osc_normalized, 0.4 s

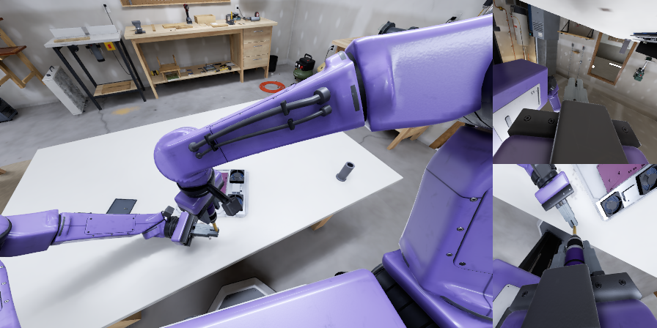R 325 33 261, 0 0 -100, 77 -64 0, 32. L 329 42 105, -33 -94 0, 94 -33 1, 3. Base. Camera 126 -17 654, 64 -15 -75, -22 -97 0

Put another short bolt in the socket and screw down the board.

[0.000, 0.000, 0.000, 0.000, 0.000, 0.000, 1.00, 0.002, 0.001, 0.011, 0.000, 0.000, 0.000, 0.88, 0.000, 0.000, 0.000]
